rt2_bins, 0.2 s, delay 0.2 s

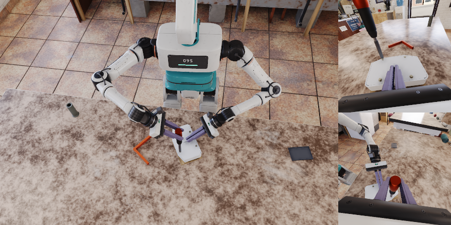R 497 -11 1032, -3 72 -69, 100 3 -1, 34. L 422 22 833, 36 -77 -52, -91 -42 0, 4. Base. Camera 1091 85 2176, -53 -12 -84, -11 99 -7

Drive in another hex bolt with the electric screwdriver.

0 128 128 125 128 128 128 206 128 128 128 128 128 128 241 128 128 128
